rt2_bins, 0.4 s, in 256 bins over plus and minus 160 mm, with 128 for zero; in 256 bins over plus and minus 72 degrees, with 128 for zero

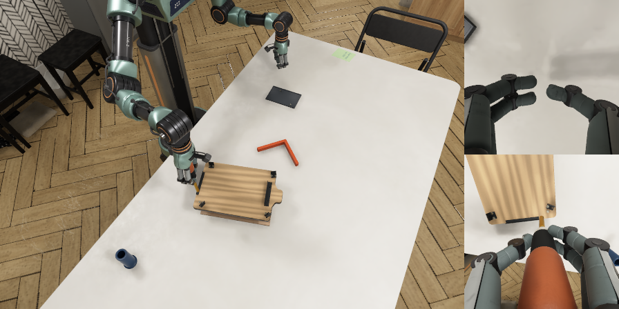R 503 -568 245, 5 -1 -100, 28 -96 3, 18, tips 0 -18 145, 12 16 146, -12 18 146. L 423 253 45, 0 1 -100, -76 66 1, 11, tips 0 14 130, 12 -14 131, -12 -14 131. Base. Camera 905 -901 1088, -32 45 -83, 86 52 -5

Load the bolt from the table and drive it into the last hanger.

0 134 117 121 131 131 47 248 128 128 128 128 128 128 128 128 128 128 128 128 128 128 128 233 128 128 128 128 128 128 128 128 128 128 128 128
